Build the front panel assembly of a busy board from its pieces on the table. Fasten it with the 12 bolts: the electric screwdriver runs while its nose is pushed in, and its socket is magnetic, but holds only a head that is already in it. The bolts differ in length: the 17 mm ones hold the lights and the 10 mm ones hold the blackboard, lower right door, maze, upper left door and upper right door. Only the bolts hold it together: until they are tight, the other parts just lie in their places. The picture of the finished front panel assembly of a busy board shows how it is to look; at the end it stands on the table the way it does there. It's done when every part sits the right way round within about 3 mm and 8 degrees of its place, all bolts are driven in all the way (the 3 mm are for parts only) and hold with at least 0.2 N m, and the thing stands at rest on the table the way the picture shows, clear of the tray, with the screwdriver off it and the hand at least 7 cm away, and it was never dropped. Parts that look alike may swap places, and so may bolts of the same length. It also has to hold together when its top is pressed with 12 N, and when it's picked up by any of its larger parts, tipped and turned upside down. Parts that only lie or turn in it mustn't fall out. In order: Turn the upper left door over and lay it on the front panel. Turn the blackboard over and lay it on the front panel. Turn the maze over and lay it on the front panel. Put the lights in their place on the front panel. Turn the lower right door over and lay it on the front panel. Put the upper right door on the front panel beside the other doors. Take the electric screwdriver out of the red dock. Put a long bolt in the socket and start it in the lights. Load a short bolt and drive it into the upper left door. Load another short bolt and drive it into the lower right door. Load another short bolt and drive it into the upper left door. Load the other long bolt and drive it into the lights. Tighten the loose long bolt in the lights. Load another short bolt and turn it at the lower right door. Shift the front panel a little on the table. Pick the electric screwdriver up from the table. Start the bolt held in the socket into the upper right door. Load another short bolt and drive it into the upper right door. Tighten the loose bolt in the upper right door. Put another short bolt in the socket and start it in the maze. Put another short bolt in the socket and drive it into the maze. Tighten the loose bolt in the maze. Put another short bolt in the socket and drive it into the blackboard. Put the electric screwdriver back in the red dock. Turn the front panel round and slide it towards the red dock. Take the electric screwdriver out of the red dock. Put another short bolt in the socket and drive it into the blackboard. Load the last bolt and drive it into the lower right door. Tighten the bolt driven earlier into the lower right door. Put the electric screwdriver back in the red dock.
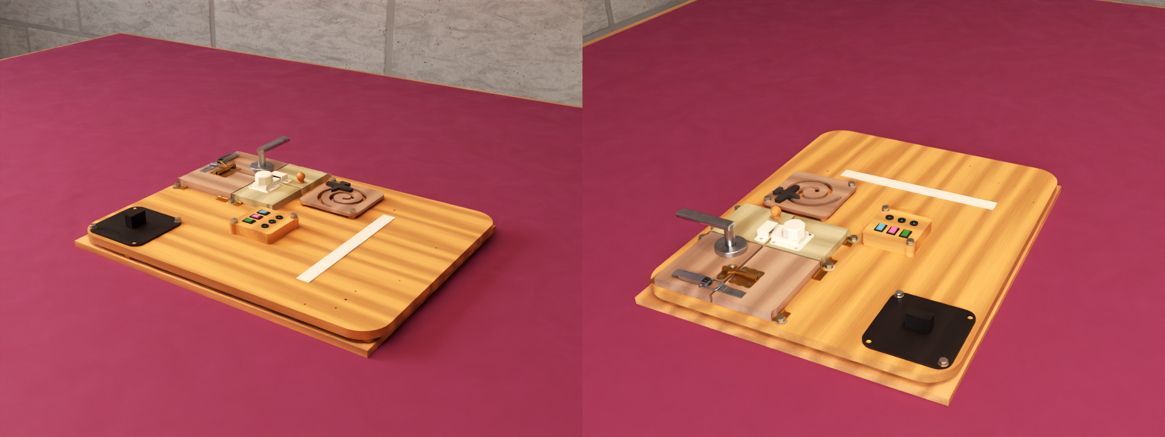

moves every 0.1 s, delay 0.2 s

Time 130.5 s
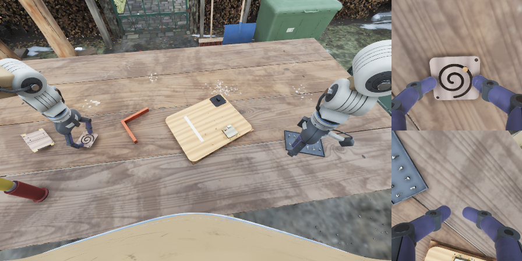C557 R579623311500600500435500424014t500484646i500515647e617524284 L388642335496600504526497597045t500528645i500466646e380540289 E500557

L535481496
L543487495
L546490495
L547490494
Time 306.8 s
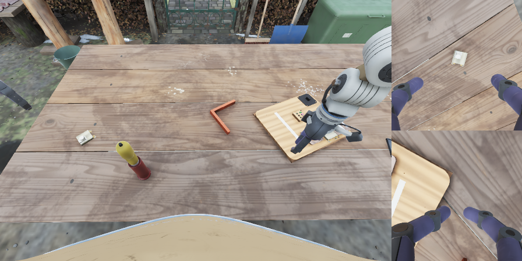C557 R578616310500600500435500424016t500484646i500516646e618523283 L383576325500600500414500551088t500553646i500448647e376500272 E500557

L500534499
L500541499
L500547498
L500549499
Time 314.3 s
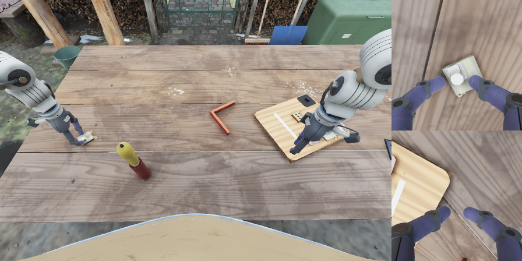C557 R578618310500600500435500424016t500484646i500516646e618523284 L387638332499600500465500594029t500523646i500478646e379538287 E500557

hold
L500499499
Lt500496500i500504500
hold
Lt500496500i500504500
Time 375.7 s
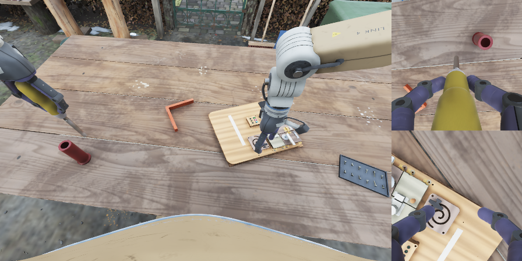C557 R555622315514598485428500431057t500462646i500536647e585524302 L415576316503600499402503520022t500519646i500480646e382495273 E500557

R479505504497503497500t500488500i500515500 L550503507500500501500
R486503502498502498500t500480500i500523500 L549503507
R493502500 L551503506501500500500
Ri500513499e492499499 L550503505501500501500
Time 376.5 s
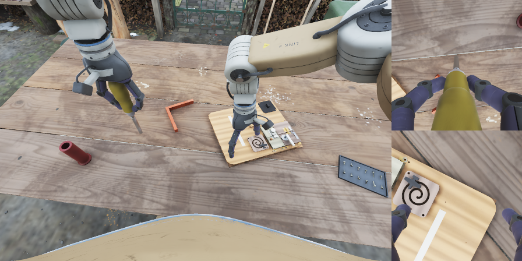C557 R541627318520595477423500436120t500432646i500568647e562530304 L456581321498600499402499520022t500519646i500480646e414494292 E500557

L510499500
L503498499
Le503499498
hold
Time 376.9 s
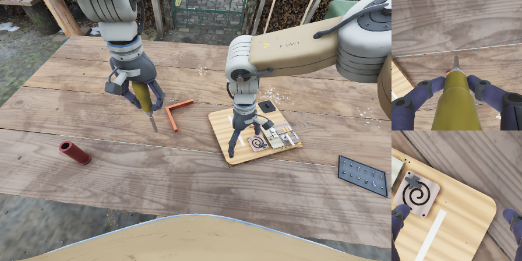C557 R541627318520595477423500436120t500431646i500568647e562530304 L466582323498600499402498520022t500519646i500480646e423496294 E500557

hold
hold
hold
B500497499
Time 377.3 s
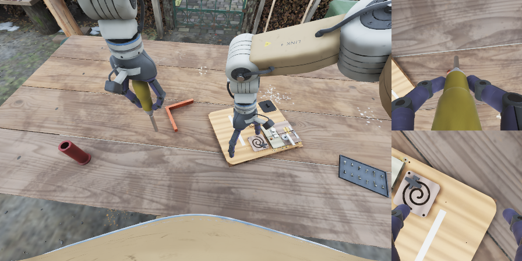C557 R541626318520595477423501436120t500431646i500568647e562530304 L466581323498600500402498520022t500519646i500480646e423495293 E500557

B499487495
B498473488
B496459482
B495449478
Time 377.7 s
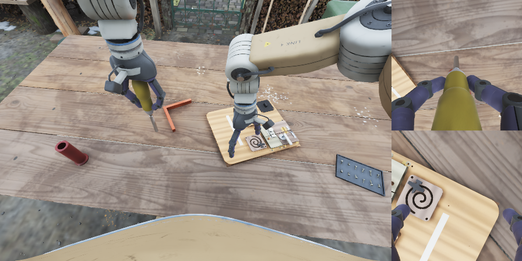C557 R542626318521595477423501436120t500431646i500568647e562530304 L467582322499600499402499520022t500519646i500481646e423495293 E500557

B495443476
B495444476
B495447477
B496455480
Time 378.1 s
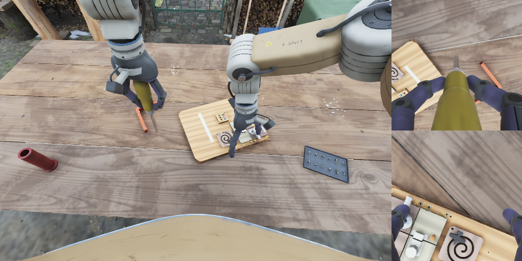C557 R541626318520595477423500436120t500431646i500568647e558530305 L466581322498600500402498520022t500519646i500480646e419495293 E500557

B498467486
B499482492
R497498499 B500490496
B500484493
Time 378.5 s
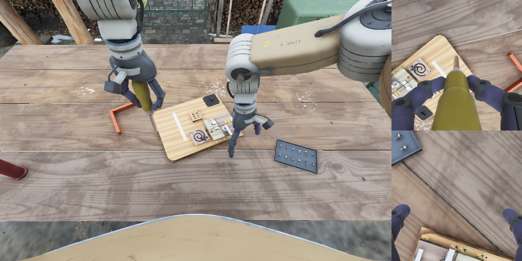C557 R540626318520595477423500436120t500431646i500568647e559530305 L465581323498600500402498520022t500519646i500480646e420495293 E500557

B501471488
L508497498 B502457482
B503447478
B503443476
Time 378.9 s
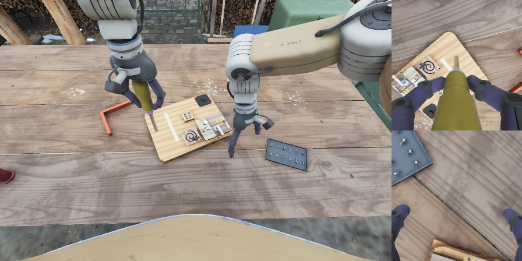C557 R542626318521595477423501436120t500431646i500568647e565530304 L467582323499600500402499520022t500519646i500480646e426495293 E500557

B502444476
B502448478
B502455481
B501470487
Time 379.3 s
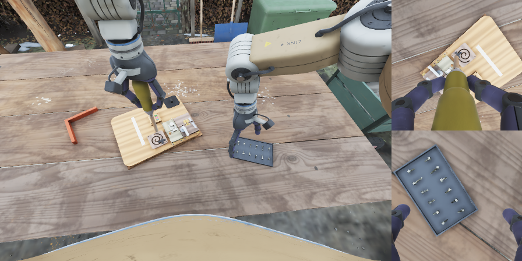C557 R541626318520595477423500436120t500431646i500568647e558530304 L466581322498600500402498520022t500519646i500480646e419495292 E500557

B500484493
hold
hold
hold
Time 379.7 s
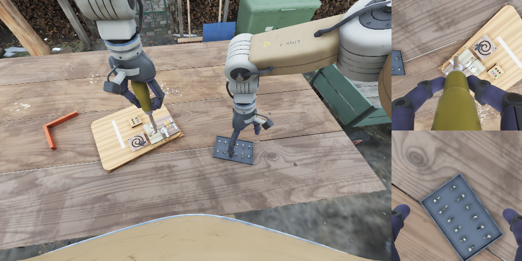C557 R540626318520595477423500436120t500431646i500568647e560530304 L465581322498600500402498520022t500519646i500480646e421495293 E500557

hold
hold
hold
hold
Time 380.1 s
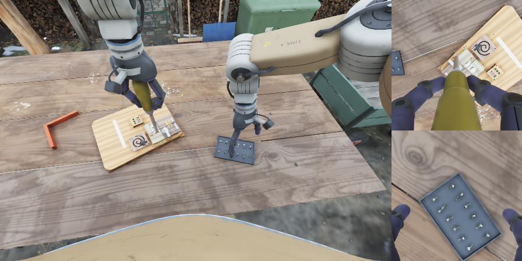C557 R541626318520595477423500436120t500431646i500568647e562530304 L466581323498600500402498520022t500519646i500480646e423495293 E500557

hold
hold
hold
hold
hold
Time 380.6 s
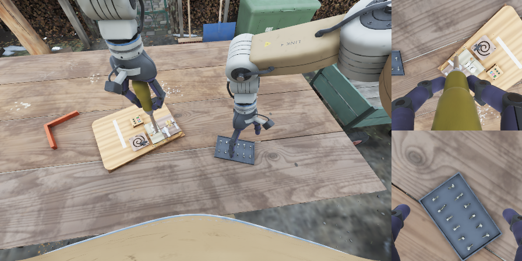C557 R541626318520595477423500436120t500431646i500568647e562530304 L466581323498600500402499520022t500519646i500480646e423495293 E500557

hold
hold
hold
hold
hold
hold
hold
hold
hold
hold
hold
Li500543472
hold
hold
hold
hold
hold
hold
hold
hold
hold
hold
hold
hold
Rt500499500
Rt500497500i500502500
Rt500496500i500505500
Rt500496500i500505500
Rt500497500
Ri500501500
hold
hold
hold
Lt500470485
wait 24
Rt500501500i500499500
R501497499500497501500t500504501i500494502 L500496499
R501495499499493502500t500509503i500486504 L500494498
R501495499499486504500t500520505i500470506 L501492494
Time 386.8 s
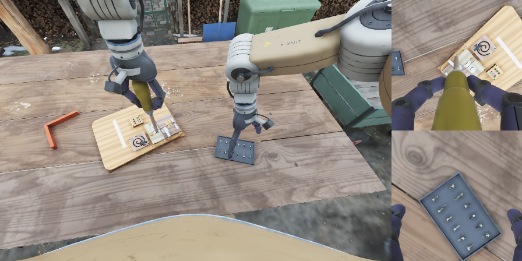C557 R541626318520595477423500436126t500425646i500574647e562530304 L466581323498600500402499520022t500519646i500481646e423495293 E500557

R502496500498478506500t500525504i500462503 L501492489
R503499500497469508500t500528502i500457499 L503494479
R503503501497464509500t500522499i500467495 L504498470
R503505501497461509500t500517495i500478492 L505502465
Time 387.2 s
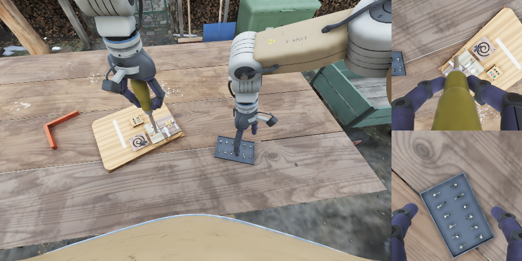C557 R541625318519596479439495421086t500445651i500547652e564527304 L466579320498600500402498520022t500519646i500481646e422493292 E500557

R503505501497462509500t500479495i500526497e506501500 L506504464
R503505501497461508500t500484496i500532499 L505503470
R503505502498461508500t500494495i500523497e509504501 L503501480
R503504502498460507500t500508499i500497498 L501499490
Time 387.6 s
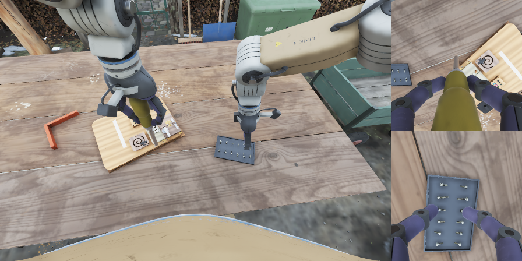C557 R542627319516597484491485401039t500463648i500519647e566526304 L468580307498600500402498520022t500519646i500481646e420493292 E500557

R504504502498460507500t500518499i500475495e510506500
R503504501498461506500t500526497i500464486 L500499498
R503504501499461506500t500527493i500466482e509505500
R503504502500460505500t500517495i500481487 Le503497499
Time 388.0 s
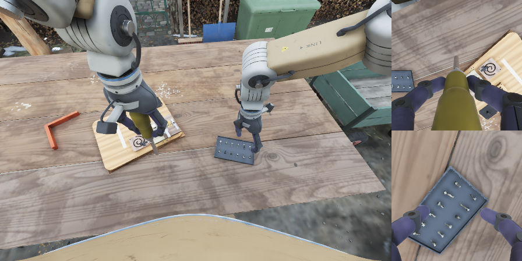C557 R543630320514598489543484411064t500457645i500538645e570527304 L469582302498600500402498520022t500519646i500481646e419494292 E500557

R503505501500460505500t500481498i500513496
R503506501499460504500t500482496e507505500
R503503502500460503500t500490489i500512501
R503506501500461503500t500504490i500502501e508508500
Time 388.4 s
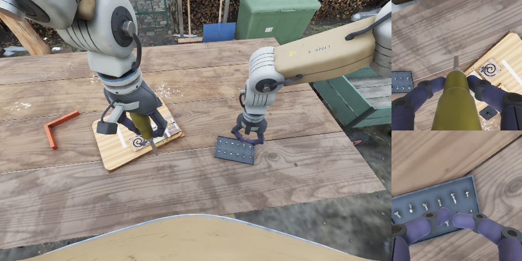C557 R545632321510599495590488457008t500480641i500505629e574528304 L469582302498600499402498520022t500519646i500481646e420492291 E500557

R503508501500464502500t500507494i500496500 Le501504499
R502510500501473502500t500506498i500496500
R501512499501482501500t500508500e505514500
R500509500501490501500t500506500
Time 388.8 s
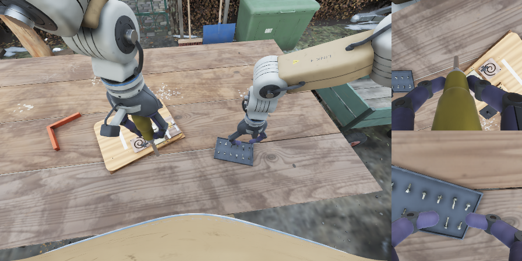C557 R546638323508600498599492506030t500471631i500517631e577533304 L469584302498600500402498520022t500519646i500481646e420495293 E500557

R501509499500496500500t500505500
Rt500504500
Rt500504500
R500499498t500499500
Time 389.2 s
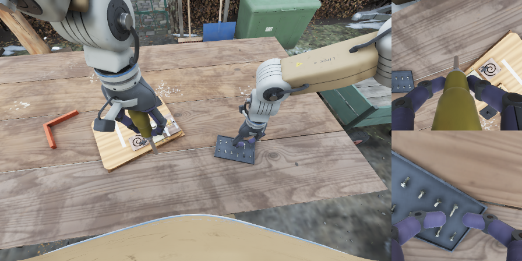C557 R547639323507600501595493530018t500480630i500514630e578533304 L469580302498600500402498520022t500519646i500481646e419492291 E500557

Rt500502498i500496498 L500498499
Rt500504497i500492496
Rt500507496i500489494
Rt500501502i500503502
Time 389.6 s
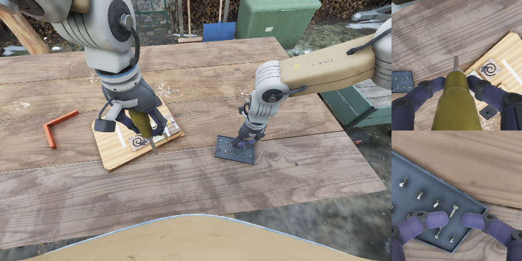C557 R547640323507600501595493530015t500482630i500513630e578534304 L469581302498600500402498520022t500519646i500481646e419492291 E500557

Rt500499503
hold
hold
hold
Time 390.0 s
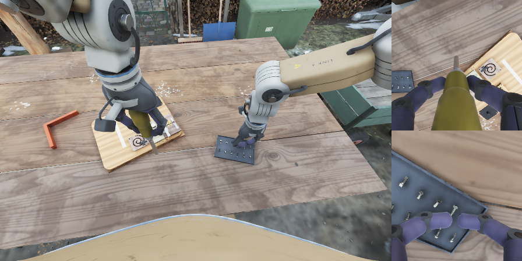C557 R547640323507600501595493530008t500486629i500510629e578534304 L469581302498600500402498520022t500519646i500481646e419492291 E500557

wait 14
R500499499
R499501500500499500500
R499503500500498500500
R500504499501497500500
R500504499
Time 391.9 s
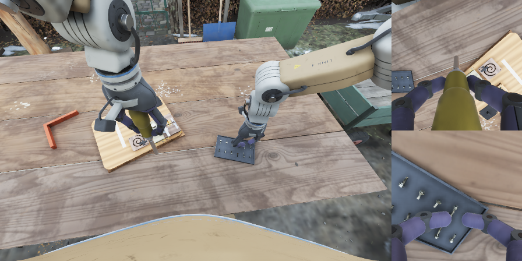C557 R547640323507600501595493531012t500486630i500514631e578534304 L469581302498600500402498520022t500519646i500481646e419492291 E500557

R500503499
R499502499e502508499
R499501499
R500502499e502508499
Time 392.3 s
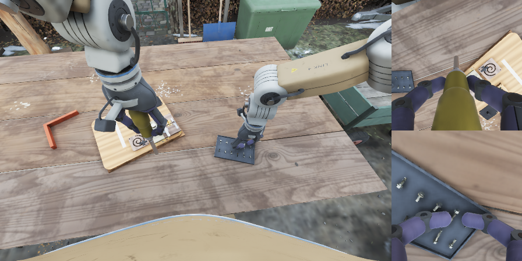C557 R547643323507600502594493533012t500486630i500514631e578536304 L469581302498600500402498520022t500519646i500481646e419492291 E500557

R500502499
R500501499
R500498499
Li500543471
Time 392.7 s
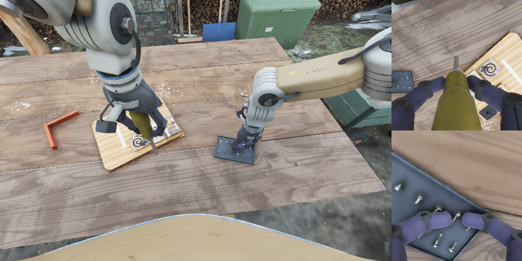C557 R546644323507600502594493533011t500486630i500514631e579539304 L469581302498600500402498520022t500519646i500481646e419493291 E500557

hold
hold
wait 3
R501499499t500502499i500499499
R501501499t500504499i500496498
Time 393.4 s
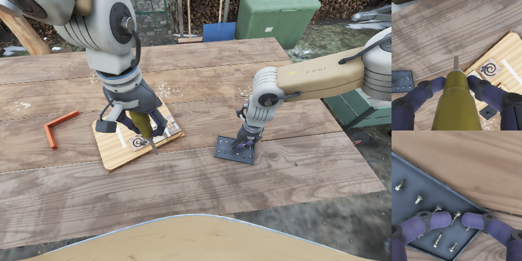C557 R546644323507600502594493533011t500486630i500514631e579539304 L469581302498600500402498520022t500519646i500481646e419492291 E500557

R500502498t500504499i500495498
Rt500503499
R500501499i500497499
Rt500501500i500498499
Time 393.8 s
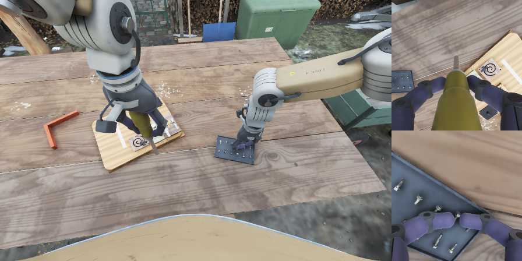C557 R546645323507600502594493533004t500490628i500510629e579540304 L469581302498600500402498520022t500519646i500481646e419492291 E500557

Ri500498499
R501500499t500501501
Ri500498500
hold
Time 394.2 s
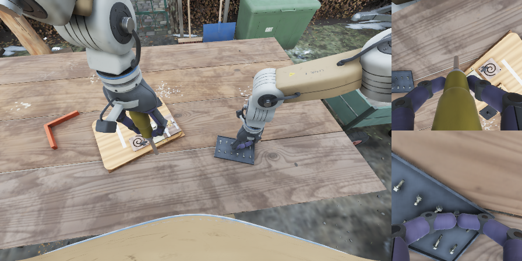C557 R546645323507600502594493533000t500491627i500508628e579540304 L469581302498600500402498520022t500519646i500481646e420493291 E500557

hold
Rt500501501
Ri500498500
hold
R500498499
R501495499
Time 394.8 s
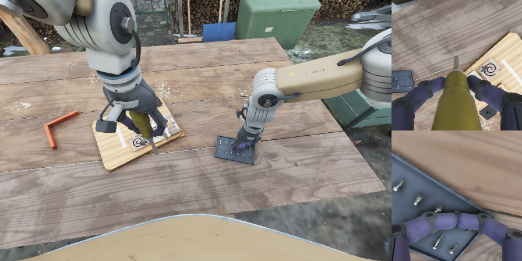C557 R547645323507600502594493533000t500492628i500507629e579540304 L469581302498600500402498520022t500519646i500481646e420493292 E500557

R500492498t500502500i500497499
R500489498t500503499i500496498
R500487499
R500486499t500504498i500494497
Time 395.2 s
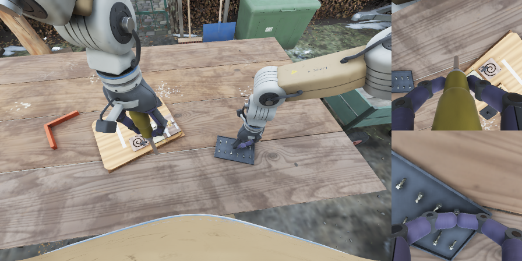C557 R546643323507600502594493533000t500493629i500507629e579539304 L469581302498600500402498520022t500519646i500481646e419492291 E500557

R500490499
Rt500504498
Ri500493496
hold
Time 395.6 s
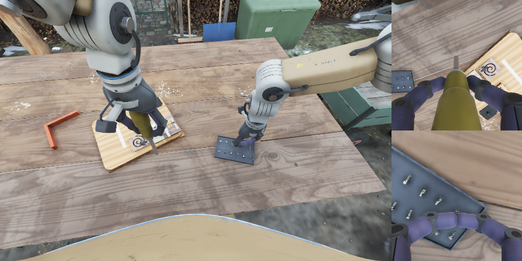C557 R547639323507600502594493533000t500493629i500507630e580536304 L469581302498600500402498520022t500519646i500481646e419492291 E500557

hold
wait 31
R500494499
R500488499500501500500 L500498499
R499483499500508501500
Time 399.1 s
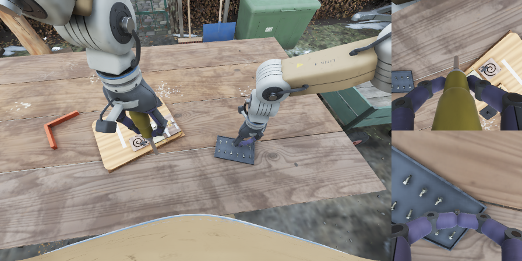C557 R547639323507600502594493533000t500493629i500507630e580535304 L469581302498600500402498520022t500519646i500481646e419492291 E500557

R498482498500516501500
R499485498501526501500 L500497499
R498490498502534502500
R498494498502540502500 L500497500
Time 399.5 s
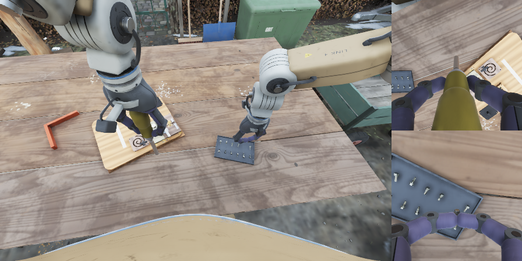C557 R546632323506600501598494517000t500493629i500507630e582532303 L469581302498600500402498520022t500519646i500481646e419493291 E500557

R498496498501542502500
R497497498501543502500
R497497498501544502500
R498497498501543502500 L500497499
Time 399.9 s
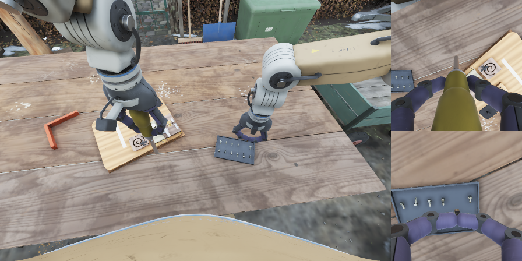C557 R545630322504600501591497459000t500493629i500507630e584534303 L469581302498600500402498520022t500519646i500481646e419492291 E500557

R498498498501544502500e501504500
R497497498500544501500e498497500
R496497498500543502500
R497497498500543502500 L499497499
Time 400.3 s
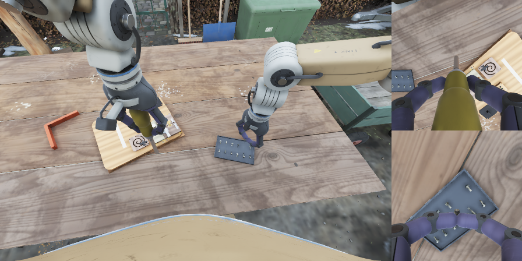C557 R544630322502600501554500416000t500493629i500507630e586537302 L469581303498600500402498520022t500519646i500481646e419492291 E500557

R498496499500544501500e499498500 L500496499
R498497498499544501500 Le502498503
R497497498499543501500t500505497
R498498498499543501500e500499500
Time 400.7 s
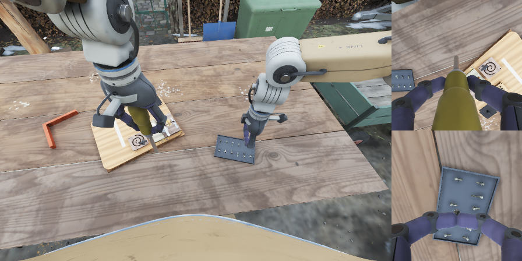C557 R542627322500600501484501401000t500493629i500507630e586535302 L469579303498600500402498520022t500519646i500481646e419491290 E500557

R498498498499544502500 Le500501500
R497496498499543502500i500494497e500497500 L499496499
R497496499498544501500 L500496500
R498499497498544501500e500505500 L500499499
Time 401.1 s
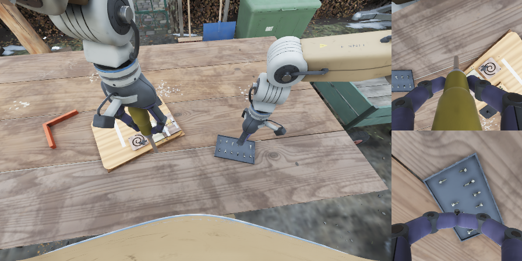C557 R541628322498600500428498431000t500493629i500507630e587535302 L469580303498600500402498520022t500519646i500481646e419493290 E500557

R497497498498543501500 Le500503499
R497497498498543501500e500499501 L500497499
R498497498497543501500 L500497499
R497495499497543501500
